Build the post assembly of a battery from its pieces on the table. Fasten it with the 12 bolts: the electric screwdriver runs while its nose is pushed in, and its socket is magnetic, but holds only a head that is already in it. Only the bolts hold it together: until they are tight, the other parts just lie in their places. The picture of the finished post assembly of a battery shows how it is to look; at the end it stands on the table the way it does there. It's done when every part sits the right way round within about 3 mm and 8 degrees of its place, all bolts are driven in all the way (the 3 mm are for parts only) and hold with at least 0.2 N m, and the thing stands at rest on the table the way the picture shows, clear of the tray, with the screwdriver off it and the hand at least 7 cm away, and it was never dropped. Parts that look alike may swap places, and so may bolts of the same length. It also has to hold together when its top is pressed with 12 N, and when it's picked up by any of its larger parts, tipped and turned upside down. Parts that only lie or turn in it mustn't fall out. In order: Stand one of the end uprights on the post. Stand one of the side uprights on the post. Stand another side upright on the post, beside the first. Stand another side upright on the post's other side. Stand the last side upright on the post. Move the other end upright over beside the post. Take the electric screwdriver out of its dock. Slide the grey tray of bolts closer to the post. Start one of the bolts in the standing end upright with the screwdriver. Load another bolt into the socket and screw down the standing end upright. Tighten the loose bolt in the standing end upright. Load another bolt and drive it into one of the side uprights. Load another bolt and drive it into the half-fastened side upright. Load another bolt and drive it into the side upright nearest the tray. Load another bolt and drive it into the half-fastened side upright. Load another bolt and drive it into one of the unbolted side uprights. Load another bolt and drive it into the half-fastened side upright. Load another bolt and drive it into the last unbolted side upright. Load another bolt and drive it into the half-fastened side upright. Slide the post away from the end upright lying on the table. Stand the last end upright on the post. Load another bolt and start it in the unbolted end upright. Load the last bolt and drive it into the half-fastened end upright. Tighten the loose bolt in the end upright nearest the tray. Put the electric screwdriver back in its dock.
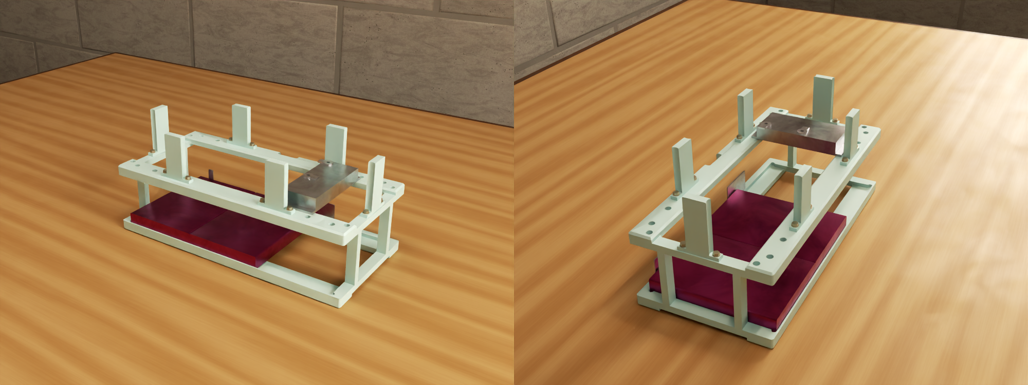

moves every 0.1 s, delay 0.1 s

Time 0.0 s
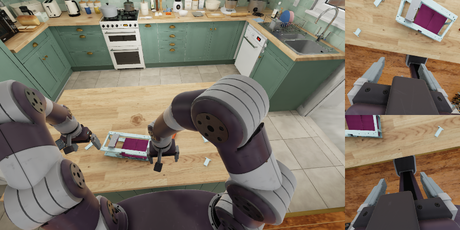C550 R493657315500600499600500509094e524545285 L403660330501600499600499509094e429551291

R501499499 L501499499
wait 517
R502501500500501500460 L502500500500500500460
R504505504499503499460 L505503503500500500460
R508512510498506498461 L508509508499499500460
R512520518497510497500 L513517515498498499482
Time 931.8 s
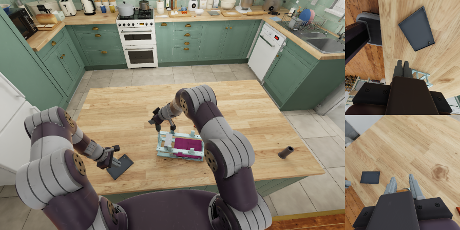C550 R471677386445577533551501586035e521580325 L427705327532595503491500600006e419585307

R502499499
R502497498
R502495498
R501493498
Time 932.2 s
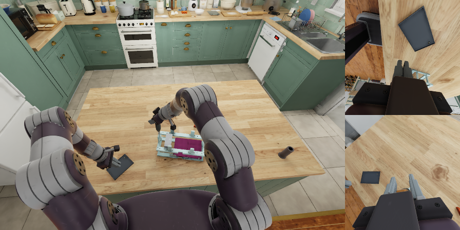C550 R471677385445577532552501586035e521579325 L427705327533595503491500600006e419585306

R501490499
R501490499
R502491499
R502493500
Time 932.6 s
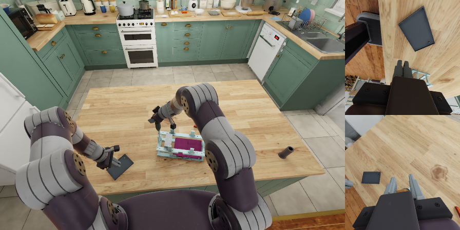C550 R471674385445577532551501586035e521577324 L427705327532595503490500600006e419585306

hold
hold
hold
hold
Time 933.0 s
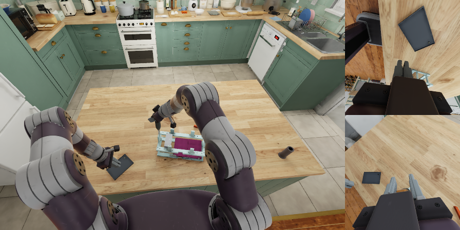C550 R471672386445577532551501586035e522576324 L427705327533595503491500600006e419585306

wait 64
L501499499500499500494
L501500501499494499500
L501502503498488499500
L500504506496478498500
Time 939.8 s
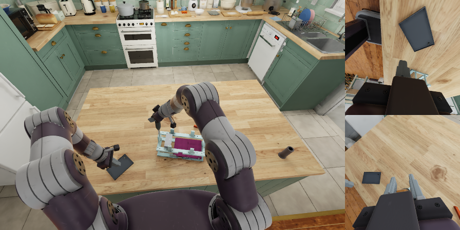C550 R471672386445577532551501586035e522576324 L427706328533594504484501599000e419585306

L500507509494467496500
L500508511492460495500
R501498498 L499508512491457495500
L498509512491456496500
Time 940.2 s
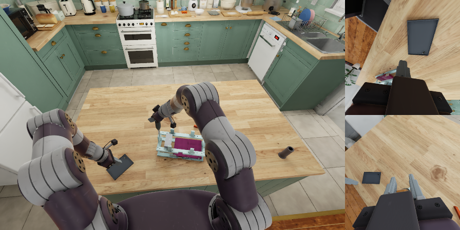C550 R471672386445577532551501586035e522576324 L426709332535593512439513578000e417589308

L498509512491456496500
L498509512491456496500
L498508513491456496500
L498509512490456496500
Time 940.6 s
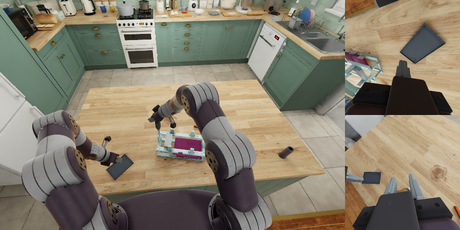C550 R471672386445577532551501586035e522576324 L425714338530593520406526521000e417592310

L497508511491456497500
L497508511491456497500
L497508510491457497500
L497509510492457498500
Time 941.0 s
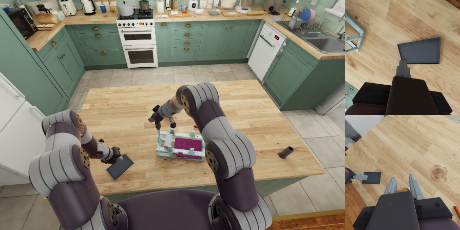C550 R471672386445577532552501586035e522576324 L424718343521595524416530455000e419595313

L497509509493457498500
L498508508493456498500
L497508508493456499500
L497508508494456499500
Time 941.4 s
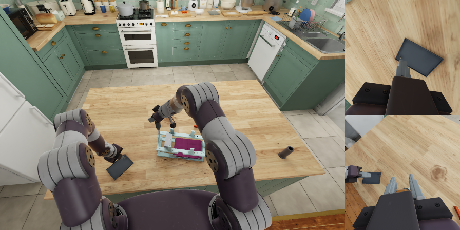C550 R471672386445577532551501586035e522576324 L422722347509597522464524410000e423598317

L498508508496456498500
L498508508497456498500
L498508507497456499500
L498507507497456498500
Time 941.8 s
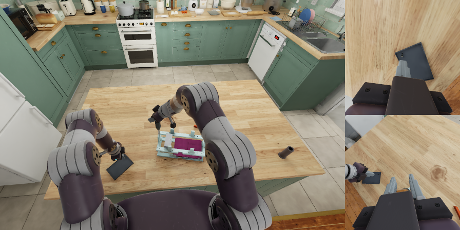C550 R471672386445577532551501586035e521576324 L420727350498598518530518406000e428602321

L499507506498456498500
L499507506498455498500
L499506505499455497500
L499506505499455496500
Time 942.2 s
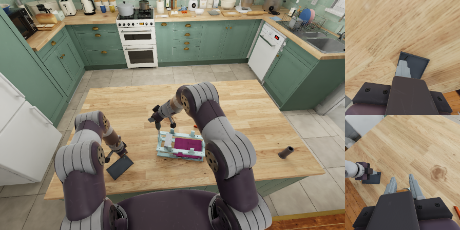C550 R471672385445577532551501586035e521576324 L420730353491599510583513446000e432607324

L499506505499455496500
L500506506499455495500
L500506506499456495500
L500506505499459495500
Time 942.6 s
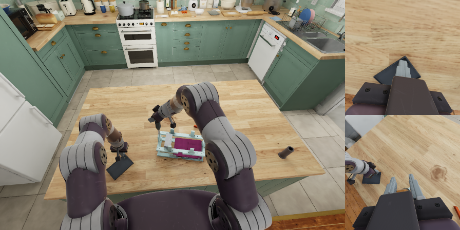C550 R471672385445577532551501586035e521576324 L419733356494600503599506511000e432613325

L501505504500463495500
L501503502500474496500
L501501501500485498500
L501499500500493499500
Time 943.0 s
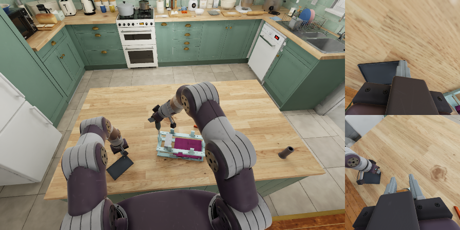C550 R471672385445577532551501586035e522576324 L420736358499600500583501555000e430617325

hold
hold
hold
L500499499500500500500
hold
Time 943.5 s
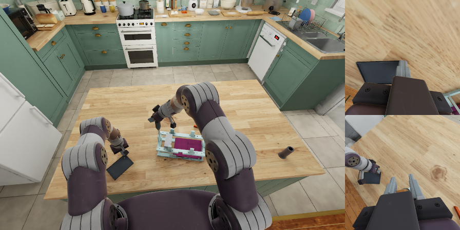C550 R471672385445577532551501586035e521576324 L420736358500600500581500558000e430618325

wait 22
L501499498
L502499496
L503499495
L504499494500499500500
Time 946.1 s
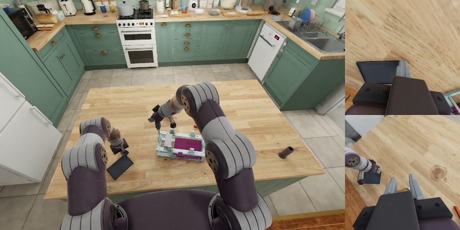C550 R471672385445577532551501586035e521576324 L420736357500600499581500558000e430617325

L503499494
L503499494
L503500494
L502502496500499500500
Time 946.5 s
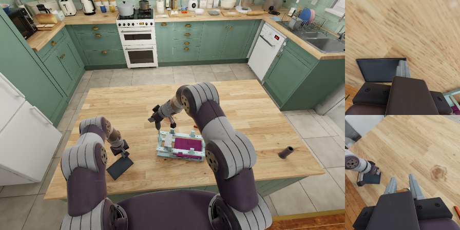C550 R471672385445577532551501586035e521576324 L421736355500600500581500559000e430616325

L502502497
L501502498
hold
L501501499
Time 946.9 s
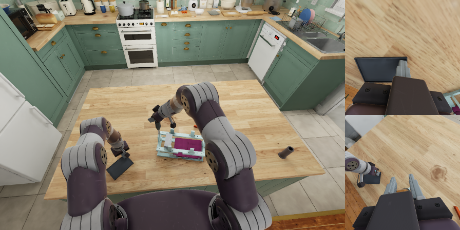C550 R471672385445577532551501586035e521576324 L421737354500600499580500560000e431617325

hold
L501500499
L500500499
hold
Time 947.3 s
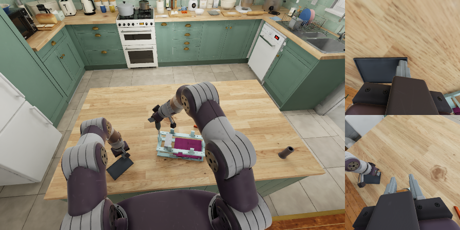C550 R471672385445577532551501586035e521576324 L421738354500600499580500560000e431618325

L501499499
hold
hold
hold
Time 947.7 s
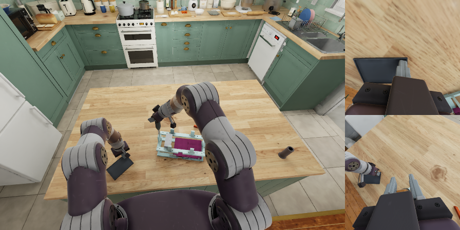C550 R471672386445577532551501586035e521576324 L421738354500600499580500560000e431618325

hold
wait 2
L501499498
L501499497
L503500495
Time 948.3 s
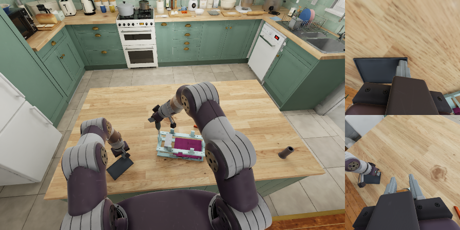C550 R471672385445577532551501586035e521576324 L421738354500600499580500560000e431618325

L504500494
L505500493
L505500493
L504500495
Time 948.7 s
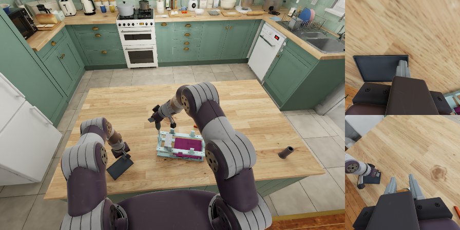C550 R471672386445577532551501586035e521576324 L423738352500600499580500560000e431617325

L504500496
hold
hold
L501499499
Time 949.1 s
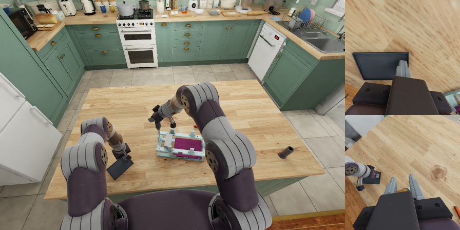C550 R471672386445577532551501586035e521576324 L424738351500600500580500560000e432617325

L501498499
L501495499
L501492499
L501493499
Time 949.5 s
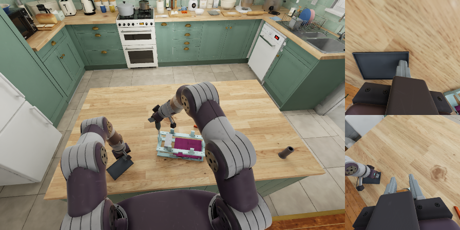C550 R471672385445577532551501586035e521576324 L424737351500600499580500560000e432615325

hold
hold
hold
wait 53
R501496499 L500498499501501500514
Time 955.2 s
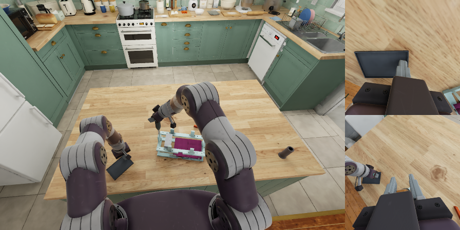C550 R471672385445577532551501586035e521576324 L424736351500600499580500560000e432615325

R502491502 L500495499501504501508
R503483506 L500494500502510503500
R505474511501500501500 L499496501504520506500
R508470514501500503500 L499498502506529508500
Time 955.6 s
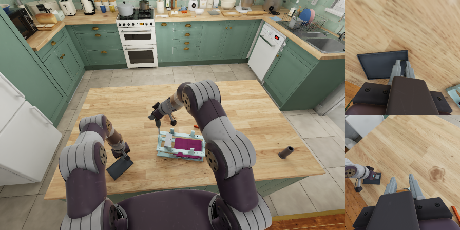C550 R471668388445577532551501586035e522574324 L424735351497600502587501550014e432613324

R509475512502500505500 L500499503507533506500
R510481509503500506500 L501500504508535503500
R510484506503501506500 L502500504509535500500
R511487501501501506500 L502500503510534497500
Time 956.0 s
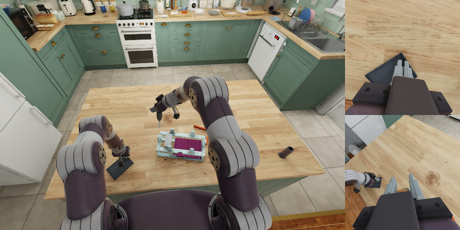C550 R475658393439571535552502586035e526571323 L423735353495599516600505502006e433612323

R512491493499500506500 L503500503509533495500
R512494486499500506500 L504500501508532494500
R512496481498500505500 L505499499506530494500
R513498480497501505500 L504499499504526495500
